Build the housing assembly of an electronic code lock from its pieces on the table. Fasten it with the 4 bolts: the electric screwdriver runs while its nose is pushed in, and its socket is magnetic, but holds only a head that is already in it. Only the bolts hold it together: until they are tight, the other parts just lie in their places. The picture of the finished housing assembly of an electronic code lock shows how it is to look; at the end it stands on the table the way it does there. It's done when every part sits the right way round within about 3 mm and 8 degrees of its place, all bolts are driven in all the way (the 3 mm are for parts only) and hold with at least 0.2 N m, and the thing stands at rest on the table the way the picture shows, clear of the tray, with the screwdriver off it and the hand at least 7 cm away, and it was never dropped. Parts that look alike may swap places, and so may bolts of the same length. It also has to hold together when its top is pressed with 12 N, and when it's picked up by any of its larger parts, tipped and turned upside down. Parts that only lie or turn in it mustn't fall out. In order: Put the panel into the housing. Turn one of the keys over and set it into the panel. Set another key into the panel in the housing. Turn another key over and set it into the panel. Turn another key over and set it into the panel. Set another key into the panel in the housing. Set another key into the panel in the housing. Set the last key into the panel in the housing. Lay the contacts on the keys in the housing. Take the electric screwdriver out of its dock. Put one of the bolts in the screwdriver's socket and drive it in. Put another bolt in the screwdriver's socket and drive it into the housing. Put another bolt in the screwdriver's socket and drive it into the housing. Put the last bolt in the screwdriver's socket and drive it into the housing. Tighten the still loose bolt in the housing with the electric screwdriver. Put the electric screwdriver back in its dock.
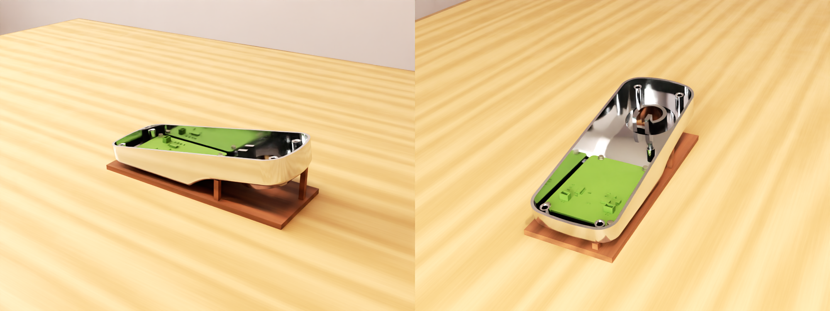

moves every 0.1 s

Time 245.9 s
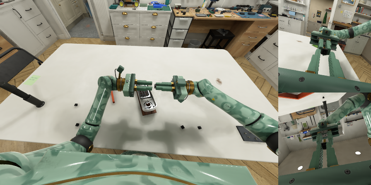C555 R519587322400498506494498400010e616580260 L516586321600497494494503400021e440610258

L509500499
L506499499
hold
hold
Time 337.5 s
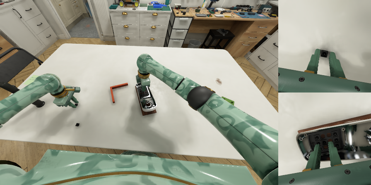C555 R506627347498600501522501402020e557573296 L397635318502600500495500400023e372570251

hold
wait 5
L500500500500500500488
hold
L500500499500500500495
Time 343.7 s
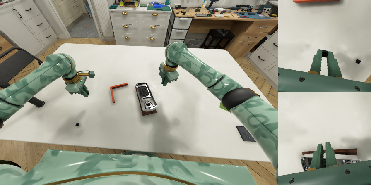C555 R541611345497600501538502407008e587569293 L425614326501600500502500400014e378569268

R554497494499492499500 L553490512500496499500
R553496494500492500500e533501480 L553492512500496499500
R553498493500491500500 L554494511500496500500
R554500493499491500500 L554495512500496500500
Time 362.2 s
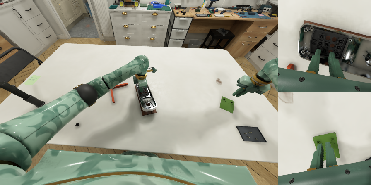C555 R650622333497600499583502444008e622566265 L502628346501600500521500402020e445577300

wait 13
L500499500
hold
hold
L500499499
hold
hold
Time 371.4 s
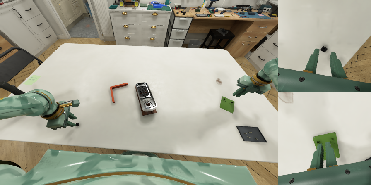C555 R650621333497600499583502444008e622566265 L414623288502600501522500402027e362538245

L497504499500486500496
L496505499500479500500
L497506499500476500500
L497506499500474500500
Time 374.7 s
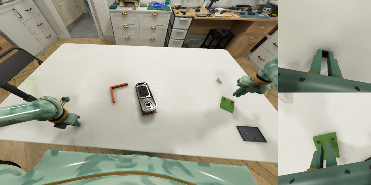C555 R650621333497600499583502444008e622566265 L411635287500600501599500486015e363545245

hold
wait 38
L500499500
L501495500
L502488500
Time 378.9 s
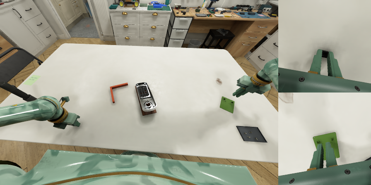C555 R650621333497600499583502444008e622566265 L411634287500600501599500486015e363544245

L504478502500502500500
L510469506500504500500
L521468512500508500500
L532472518500510500500
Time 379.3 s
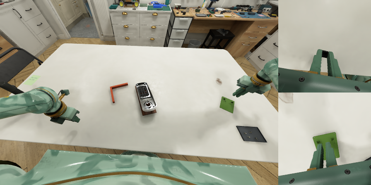C555 R650621333497600499583502444008e622566265 L417622291500600502598500478015e363543246

L538477523500512500500
L541481525500514500500
L543485526500515500500
L545488526500515500500
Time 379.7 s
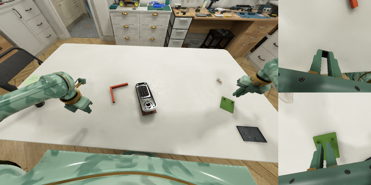C555 R650621333497600499583502444008e622566265 L434614302501600501591500459015e371563260

L546490527500516500500
L546491527501517500500
L545492527501517500500
L544492527500517500500
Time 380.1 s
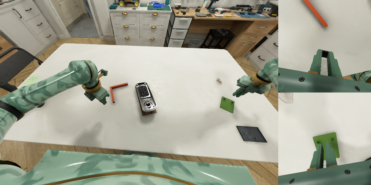C555 R650621333497600499583502444008e622566265 L453611313500600501579500439015e387571280

L545494527500517500500e545507534
L545495527501517499500
L545497527501517499500
L545499528501517499500
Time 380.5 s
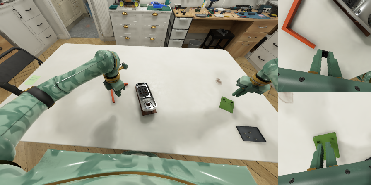C555 R650622334497600499583502444008e622566266 L472610325501600500561500421015e406573294

L546501528501517500500e548501521
L546502527501516500500
L546503526501515499500
L546505526501515499500
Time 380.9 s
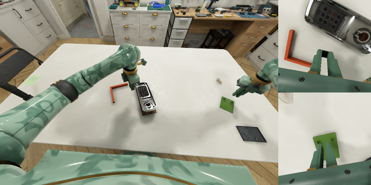C555 R650622333497600499583502444008e622566265 L491610337500600500541500409015e427573302

L546510527501514499500
L544515526501512499500
L537524522501511499500
L528530517501509499500
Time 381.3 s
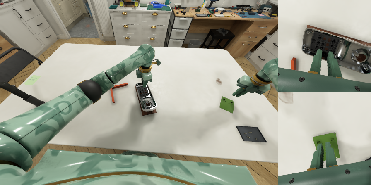C555 R650622333497600499583502444008e622566265 L508618347500600499524499403015e450573302

L515530509502506499500
L504526503
L499519500
L498513500
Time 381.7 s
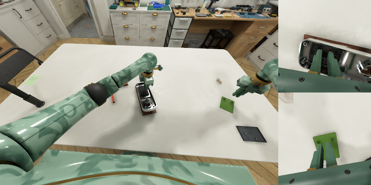C555 R650622333497600499583502444008e622566265 L510627349501600501521501402015e456575300

L499508500
L499505499
hold
hold
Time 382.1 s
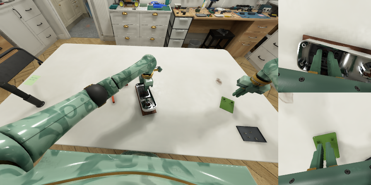C555 R650622333497600499583502444008e622566265 L510629348501600501521501402015e456576299

hold
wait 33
L500502499
L500504499
L500505499
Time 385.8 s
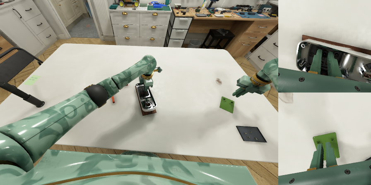C555 R650622333497600499583502444008e622566265 L510630348501600501521500402015e456576299

L499505499
L499504499
L499502499
L500501499
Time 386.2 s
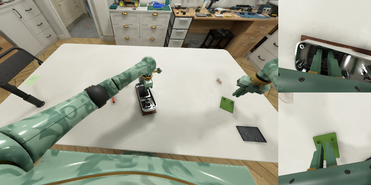C555 R650622333497600499583502444008e622566265 L510632348501600501521501402015e456577299

L500501500
L500501500
L499501500
hold
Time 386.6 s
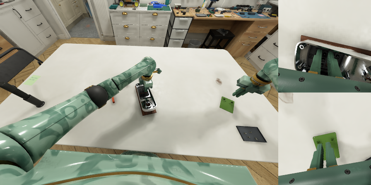C555 R650622333497600499583502444008e622566265 L510632348501600501521500402015e456577299

L500500499
L500500499
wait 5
L500499500500500500515
L500499500500500500505
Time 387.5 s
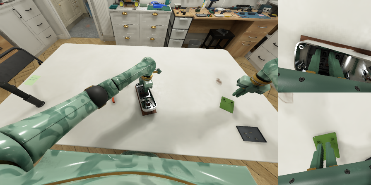C555 R650622333497600499583502444008e622566265 L510632348501600501521501402030e456577298

hold
hold
hold
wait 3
L500497499
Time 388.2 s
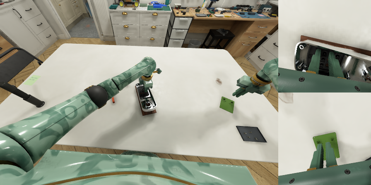C555 R650622333497600499583502444008e622566265 L510632348501600501521500402020e456577299

L499493499
L499490500
L499488500
L500490500
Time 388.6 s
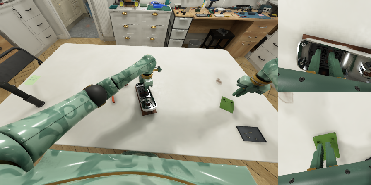C555 R650622333497600499583502444008e622566265 L510628348501600501521501402020e456576299

L500494500
hold
hold
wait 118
R499502498
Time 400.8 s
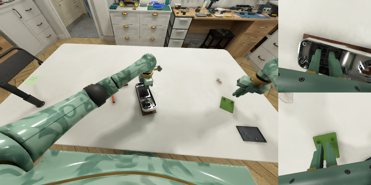C555 R650622333497600499583502444008e622566265 L510628348501600501521500402020e456576299

R497507496
R497515495501500499500
R499523496502500498500
R500524498
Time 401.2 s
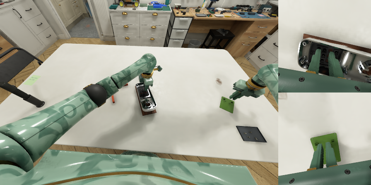C555 R649629332499600501583501444008e622569263 L510628348501600501521500402020e456576299

R500521499502501499500
R500515500
R500508500
R500504500
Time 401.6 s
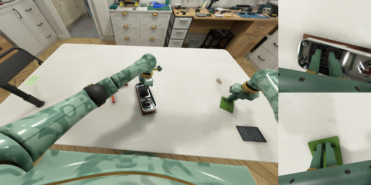C555 R649635332499600502582502443008e621571263 L510628348501600501521500402020e456576299

hold
R499500500
R499499500500500500518
hold
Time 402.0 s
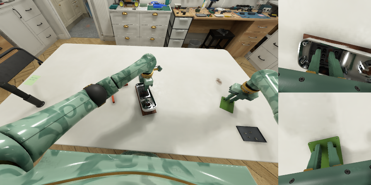C555 R649635332499600502582502443019e621571263 L510628348501600501521500402020e456576299

hold
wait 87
R500498499 L500497499
R500493499 L500490500
R498485500500499500500 L497480500500500500540
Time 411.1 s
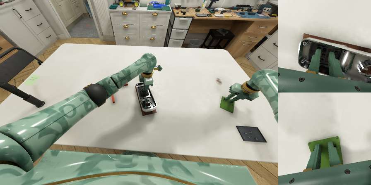C555 R649634332499600502582502443018e621571262 L510626348501600501521501402020e455575300

R495472501500498500500 L490468498
R487463502500497500500 L480462496499499500500
R471464504499496500500 L467462495
R457472506499494500500 L457467494500499500500e453488511
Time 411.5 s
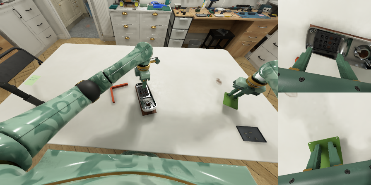C555 R643621333499600502585501447018e624568260 L502612347501600501522500402060e446573303

R448480508499493501500 L452474493500498500500
R446485509499492501500 L451478492
R446489510499492501500 L450480491498498501500
R446492511500491500500 L448481491e446479498
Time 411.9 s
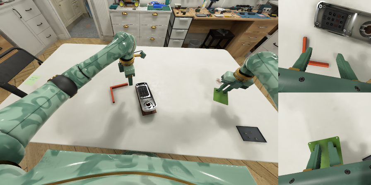C555 R622614337499600501590501456018e623568262 L482602344501600502524501403060e425567304

R445494510500491500500 L446484491499498500500
R445496509499491501500 L445486491499498500500
R445497508499491501500 L446486491499498500500
R445497508499490501500 L446486491499498500500
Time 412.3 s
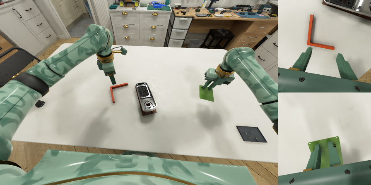C555 R599613340499600500595501468018e617570269 L460596340501600501527501404060e403561299

R445497509499490501500 L446487491499497500500
R445498509500490500500 L446488491
R444499509500490500500 L446489491499498501500e465491473
R444500509500490501500 L446489490499498501500
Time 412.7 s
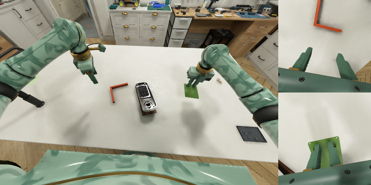C555 R575612344499600500598500483018e607572279 L438591336501600501530501405060e387556288

R445501509499490501500e466507522 L446490491499497500500
R445502508499490500500 L446490491499497500500
R444501508500490500500 L447490490500498500500
R445501509501490501500 L447490490500498500500
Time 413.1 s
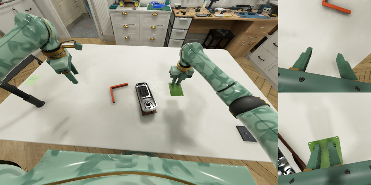C555 R552613347499600498600501497018e593574288 L416587332502600501533500406060e375551275

R445502509500491501500 L447491490500498500500
R446503510500491500500 L447491492500497501500
R446504510500492500500 L446491493e487490475
R447505510500492501500 L445491494500498500500
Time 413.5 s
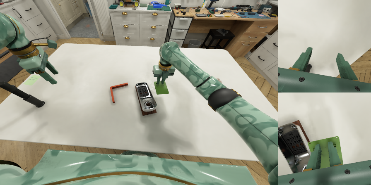C555 R529614351499600497599501510018e574573295 L394583329502600501536500407060e368546263

R448506509501493501500 L446492493500498500500
R452507508501494501500 L448493493500498501500
R461507506501495500500 L448494492500498501500
R471507505501496500500 L446494491500498501500
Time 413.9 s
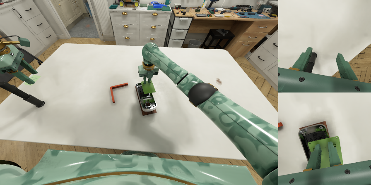C555 R509617354499600497598501519018e556570298 L372581325502600501539500408060e365542255

R481506503 L446493491500498501500
R489507501 L447493491500498500500
R495506500500500501500 L448494492500498500500
R498504500 L451495493
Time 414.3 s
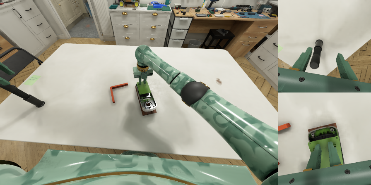C555 R503620354499600497598502521018e550568298 L349578322503600501541500409060e364539252

R500502500 L460497494500499501500
L471500495
L484504497
L494506499
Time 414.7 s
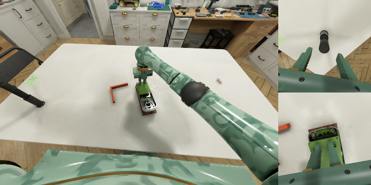C555 R503621355499600497598502521018e549569298 L336578319502600501542500409060e365541255

L499506500
L500504499
hold
hold
